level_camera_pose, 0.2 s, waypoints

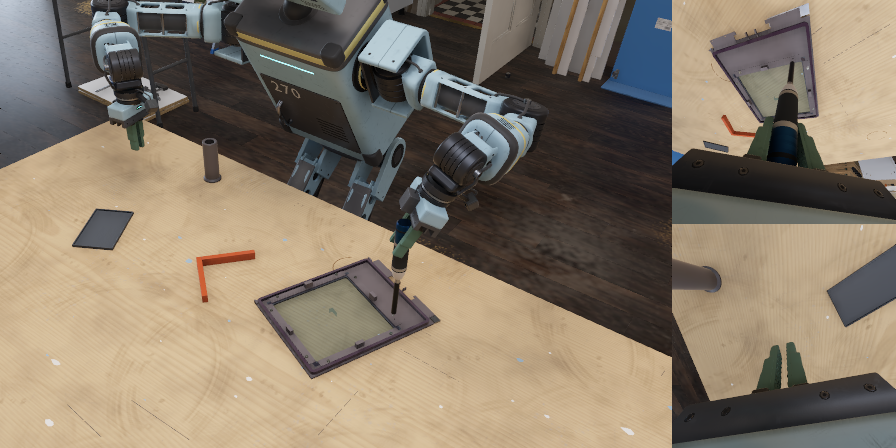R -465 856 1472, 0 100 0, -44 0 -90, 9. L 148 782 1001, -43 90 -3, 7 0 -100, 30. Base. Camera 989, 2 59 80, 100 -4 0
R384714618500600500456500410009 L537696500457590497507500400030 B500500500

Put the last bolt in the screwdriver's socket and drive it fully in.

R384714618501600500456500410010 L538696500457590497507500400000
